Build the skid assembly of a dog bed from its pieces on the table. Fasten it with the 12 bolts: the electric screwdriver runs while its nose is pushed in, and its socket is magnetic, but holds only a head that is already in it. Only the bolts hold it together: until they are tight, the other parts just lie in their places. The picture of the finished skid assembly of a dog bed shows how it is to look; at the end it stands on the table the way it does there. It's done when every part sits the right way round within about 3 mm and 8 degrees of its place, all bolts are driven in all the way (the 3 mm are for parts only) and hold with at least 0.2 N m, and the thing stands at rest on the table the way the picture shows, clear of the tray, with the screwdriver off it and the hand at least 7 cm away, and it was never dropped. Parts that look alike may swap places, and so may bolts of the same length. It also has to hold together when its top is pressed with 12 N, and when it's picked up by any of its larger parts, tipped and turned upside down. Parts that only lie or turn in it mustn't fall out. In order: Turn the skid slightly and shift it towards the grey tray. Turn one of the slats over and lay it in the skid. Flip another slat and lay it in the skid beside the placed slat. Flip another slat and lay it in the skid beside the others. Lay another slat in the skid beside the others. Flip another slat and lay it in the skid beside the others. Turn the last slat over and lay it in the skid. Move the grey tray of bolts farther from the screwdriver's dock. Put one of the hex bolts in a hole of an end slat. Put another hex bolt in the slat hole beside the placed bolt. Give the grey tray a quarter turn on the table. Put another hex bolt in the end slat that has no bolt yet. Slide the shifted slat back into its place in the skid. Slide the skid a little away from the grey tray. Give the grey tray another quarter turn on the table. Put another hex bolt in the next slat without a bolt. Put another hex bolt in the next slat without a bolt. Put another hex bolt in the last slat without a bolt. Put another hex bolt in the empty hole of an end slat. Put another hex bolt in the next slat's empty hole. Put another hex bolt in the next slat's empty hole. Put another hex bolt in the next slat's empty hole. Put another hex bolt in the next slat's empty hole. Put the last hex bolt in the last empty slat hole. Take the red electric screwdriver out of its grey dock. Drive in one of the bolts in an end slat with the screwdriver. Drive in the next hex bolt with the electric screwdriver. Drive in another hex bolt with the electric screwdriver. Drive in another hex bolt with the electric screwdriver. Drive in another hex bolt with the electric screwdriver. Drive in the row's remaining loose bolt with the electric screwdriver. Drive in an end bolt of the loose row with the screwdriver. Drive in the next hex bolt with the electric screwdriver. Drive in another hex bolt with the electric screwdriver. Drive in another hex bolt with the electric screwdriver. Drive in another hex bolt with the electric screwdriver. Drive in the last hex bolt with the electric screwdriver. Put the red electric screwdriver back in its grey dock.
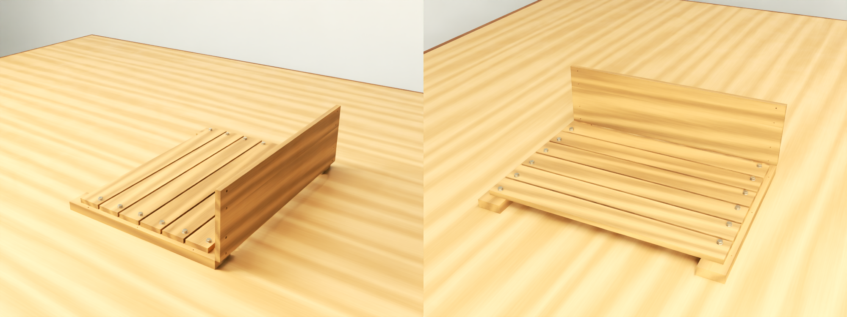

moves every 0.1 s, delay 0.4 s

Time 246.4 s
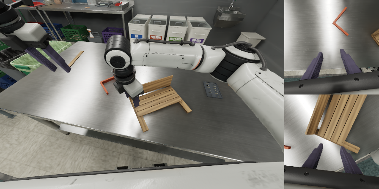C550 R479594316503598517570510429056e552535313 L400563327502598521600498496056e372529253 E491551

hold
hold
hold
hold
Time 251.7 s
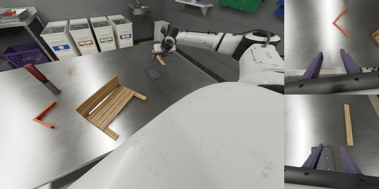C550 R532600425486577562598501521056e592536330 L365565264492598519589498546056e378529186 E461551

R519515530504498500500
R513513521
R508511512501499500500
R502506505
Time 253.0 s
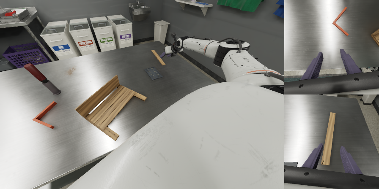C550 R550610451480571568596499529056e582543335 L365565264492598519589498546056e378529186 E461551

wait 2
R500502498500500500494
R499505496
R498510495
R498515493500501501504
R497518492
R497519492500500500500
R497518494
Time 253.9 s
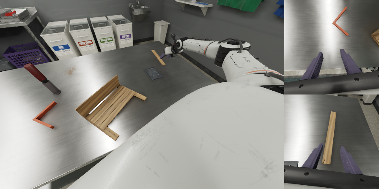C550 R549612450480571568596499529050e583544335 L365565264492598519589498546056e378529186 E461551

R499515497
R500510499
R500506499
hold
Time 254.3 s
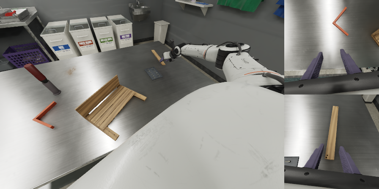C550 R548621446480571568596500529050e583546334 L365565264492598519589498546056e378529186 E461551

hold
R499500500500500500470
hold
hold
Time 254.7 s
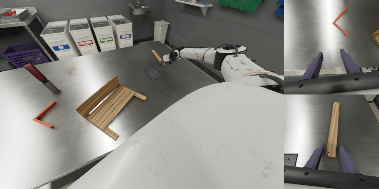C550 R548624446480571568596499529050e583547334 L365565264492598519589498546056e378529186 E461551

hold
hold
hold
hold
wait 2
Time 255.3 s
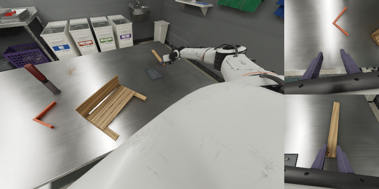C550 R548624446480570568596499528030e583547334 L365565264492598519589498546056e378529186 E461551

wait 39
R500499500
R500496500
R499491499
R496484494
R492478487499501500500
R486475478497502500500
R481475471494504500500
R478474467492506500500
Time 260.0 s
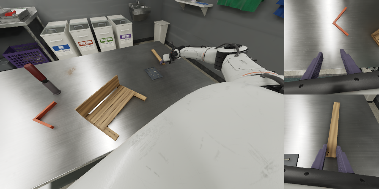C550 R547621445480571568596499529030e585545333 L365565264492598519589498546056e378529186 E461551

R476474464490507500500
R475474463489507500500
R474474463488508500500e492489505
R472474464487508501500 Le500500500
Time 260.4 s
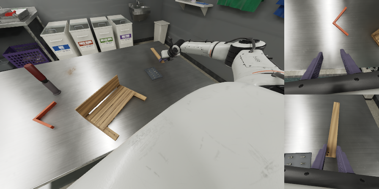C550 R541610435484575564597501524030e591539331 L365565264492598519589498546056e378529186 E461551

R472476464487508501500e484491510
R471477463487508501500
R471474463487509502500 L500498500500500500494
R472475463486509503500 L503498502500498497500
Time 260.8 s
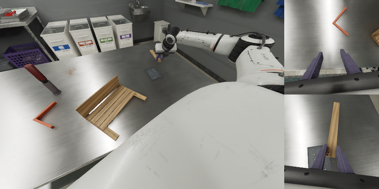C550 R530599419491584553599504511030e589538332 L365566264492598519589498546056e378530185 E461551

R471475464486509503500e478489509 L507494506499496492500
R471475464487509503500 L513491510499493486504e500497520
R470474463487509504500e478489507 L518490515499489482500e501495524
R470474464487508505500 L521489518498487478500
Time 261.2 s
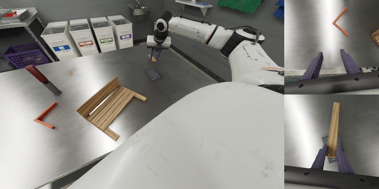C550 R517588403495593537600507496030e581534336 L365566264492598519588498547056e378530186 E461551

R470471465487508505500 L525487521498486475500e503491526
R469473464487509505500 L527490522497485474500e504493523
R468473464487509506500e481489503 L526491523497485474500
R469473464487508507500 L526491523498485474500
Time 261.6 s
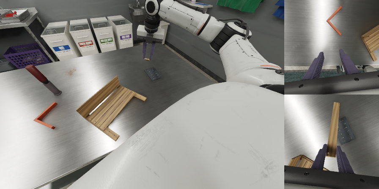C550 R504575386493598519598510481030e571528340 L372561269513598518578479558050e379526196 E461551

R469473464488508507500 L526492523497485474500
R468474464488508507500 L526491523497485474500
R467474464488508508500 L525491524497485474500
R466473465488508509500e488493500 L524491523497485474500
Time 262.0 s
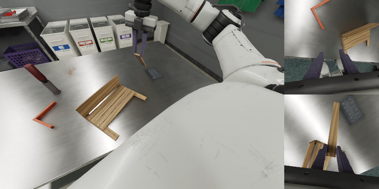C550 R491563370486599501593513465030e562523341 L385556279546586520550456575050e380525206 E461551

R466474466488508509500 L524490522497485474500
R466474466488508509500 L523490521498485474500
R466474466489508510500 L523490520498485474500
R465474466489508510500 L522489519497486474500
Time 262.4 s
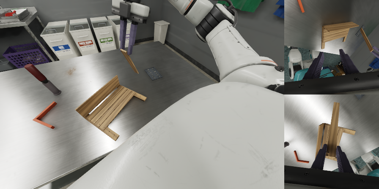C550 R476551354474596485586516451030e556521342 L396551290571564530511448585050e381532210 E461551

R465475466489508510500 L521489517498486474500e501534483
R464477467490508511500e494499499 L521490514498486475500e504541480
R463479467491507511500 L521489510498487477500e507540480
R465483469492506509500 L522490508499490482500e508532485
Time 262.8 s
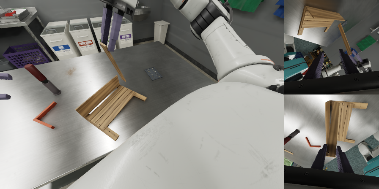C550 R461539339459587473577517438030e550520342 L407546300582534545472456585050e381543205 E461551

R468488474494504507500 L521494509500493487500
R476493482496502505500 L521497511500497493500e506515501
R485497489498501503500 L521498513500499497500
R493499495 L521499515
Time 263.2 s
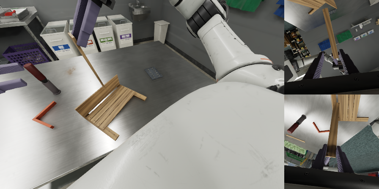C550 R444528325443575467566518427030e546518342 L416540306579507561442475578050e383559197 E461551

L518500514
L513500510
L508500506
R500500500 L504500503
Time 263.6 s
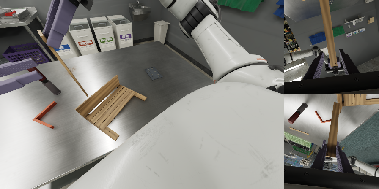C550 R435525317438570465563518424030e542519341 L425538311576500565437481575050e385563200 E461551

hold
hold
hold
hold
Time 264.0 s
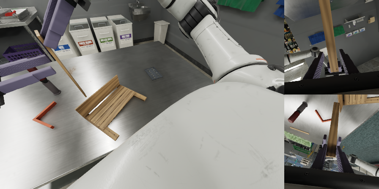C550 R435525317438570465563518424030e542518341 L430538315576499564437481575050e386564203 E461551

E505500
E525500
E557500
E589500
E611500
E616500
E602500
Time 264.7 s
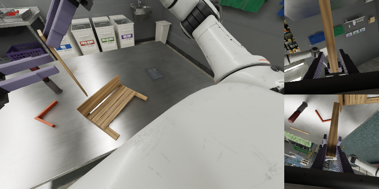C550 R440525321436570469558518421030e548518339 L436538319580500560441481579050e384564209 E464551

E572500
hold
hold
hold
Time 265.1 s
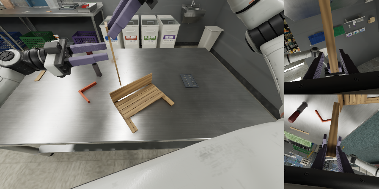C550 R486525338429570501517518403030e591518306 L482538338598500518483481597050e387564263 E491551

hold
hold
hold
hold
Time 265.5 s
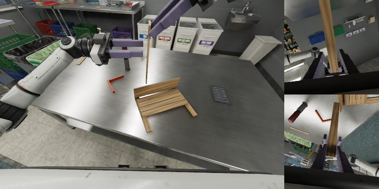C550 R506525339430570514498518402030e603518287 L502538340600500499501481598050e395564284 E501551

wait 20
L501500500
L503500500
L506500500
L508501500
L508501500
L507500500
L505500500
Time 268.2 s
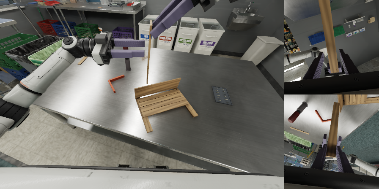C550 R507525339430570514498518402030e603518287 L503538340600500499501481598050e395564284 E502551

L503501500
hold
hold
L500500500500500500475
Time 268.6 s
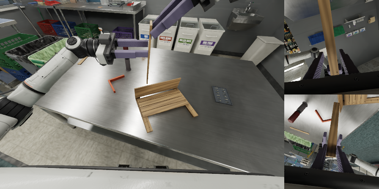C550 R507525339430570514498518402030e603518287 L506539340600500499501481598050e397564285 E502551

hold
hold
hold
hold
hold
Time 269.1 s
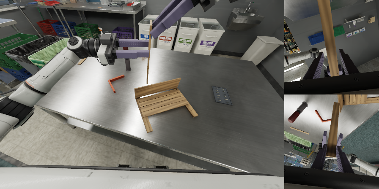C550 R507525339430570514498518402030e603518287 L507539340600500499501481598050e397564286 E502551

L500500500500500500494
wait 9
R500500500500501500516
hold
hold
hold
R500500500500500500500
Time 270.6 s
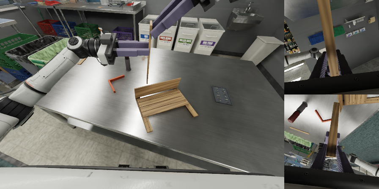C550 R507525339430570514498518402030e603518287 L507539340600500499501481598030e397564286 E502551

hold
hold
hold
R501500500500500500510
R504496499
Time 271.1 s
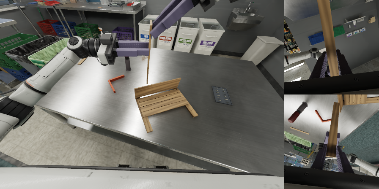C550 R507525339430570514498518402046e603518287 L507539340600500499501481598030e397564286 E502551

R508492498 L500500500500500501500
R516489497500497498500 L500502499500502504500
R525489496500493496500 L500504497501505508500
R532494496500488493500 L500507494501509514500
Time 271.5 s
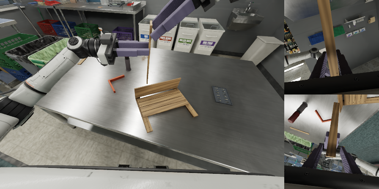C550 R507525338430570514498518402056e604518287 L507539340600500499501481598030e397564285 E502551

R536501495500482489500 L499510491501512520500
R539510495501477486500 L499513490502515524500
R540517496503475484500e485487505 L499515489504517526500
R541523498504474483500e489484501 L500515488506518526500e531459522
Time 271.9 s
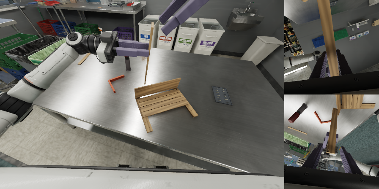C550 R518521337433574507509518402056e604516286 L507541338599512491511481598030e399558289 E502551

R542524499506473483500e495482497 L500515488507518525500
R542526500508473484500e501483493 L499515488509519523500
R542527502509474485500e506485490 L500516488511520522500
R541527503510474487500e510487487 L501516488512521521500
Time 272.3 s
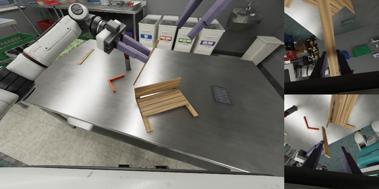C550 R535527335452587489547515413056e599510287 L507547333582548470542486590030e410541299 E502551

R540527503511473488500e516490484 L501516488513522519500
R540528504513473489500 L502517489514523516500
R538528505514474490500 L503518489514524514500e528482500
R537529506514474492500 L504519489514525512500
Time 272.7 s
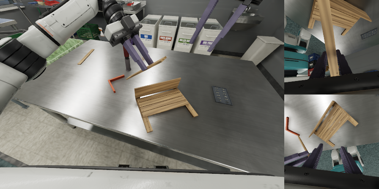C550 R554540335478597487581511442056e601504283 L506555328549577459571492570030e427528304 E502551

R535527507515474494500 L505518489515526510500e519483497
R531525507514476495500e528516474 L507519489515527508500e514482496
R526522505512480496500 L507520489514527506500
R517517504509486498500 L508521489512528503500
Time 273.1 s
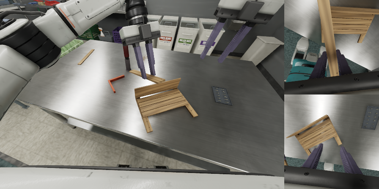C550 R572553337495600502598505481056e612508276 L507564323516593466592498538030e440521305 E502551

R510512502505491499500 L510522489510529501500
R505505501502496500500 L511523488508530500500e506503500
L512524487507531500500
L512526487506531499500
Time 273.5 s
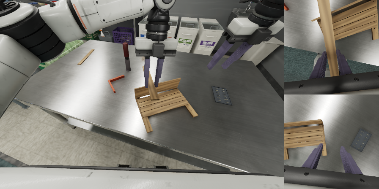C550 R584563339498598519599500512056e623515265 L509573318496599485600504496030e445517304 E502551

L513528487504530498500
L513529488503531498500
L513531488502531499500
L513534489501530499500
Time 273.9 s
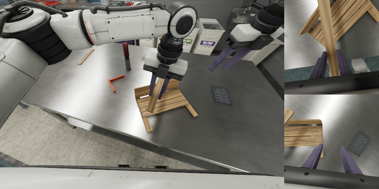C550 R585564340497598521599500515056e624516264 L514584313492600499587507451030e448519304 E502551

L512537491501529499500
L509538494501524499500
L506535496500518499500
L503527499500510500500
